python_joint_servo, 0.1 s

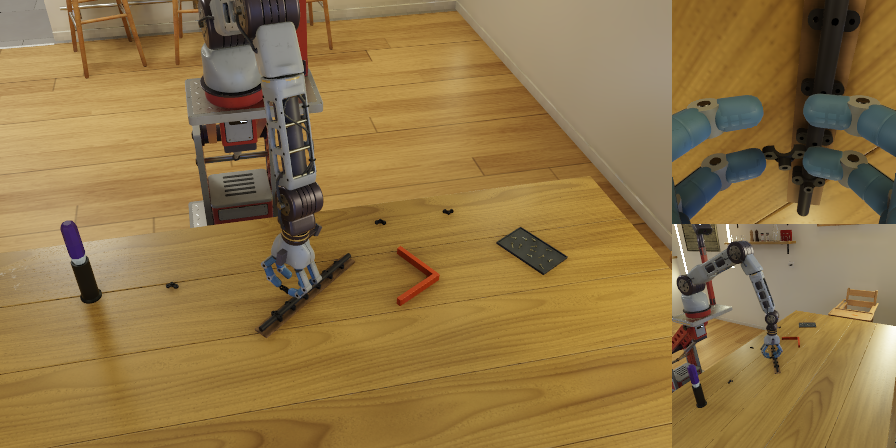R joints -8 59 102 -17 22 -18, 742 52 40, -2 -11 -99, 73 67 -9, 22, tips 18 -19 131, 18 19 130, -18 19 131, -18 -20 131. Torso joints 531. Base. Camera 1806 -79 1125, -75 17 -64, 21 98 1
arm.servo_j([-0.148, 1.036, 1.778, -0.299, 0.383, -0.323])
arm.gripper.move(0.022)
arm.move_thumb(0.018, -0.019, 0.131)
arm.move_index(0.018, 0.019, 0.130)
arm.move_middle(-0.018, 0.019, 0.131)
arm.move_ring(-0.018, -0.020, 0.131)
torso.move(0.531)
base.move(0.000, 0.000, 0.000)

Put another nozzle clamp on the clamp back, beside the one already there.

arm.servo_j([-0.150, 1.058, 1.767, -0.325, 0.287, -0.218])
arm.move_middle(-0.018, 0.015, 0.129)
arm.move_ring(-0.018, -0.016, 0.130)
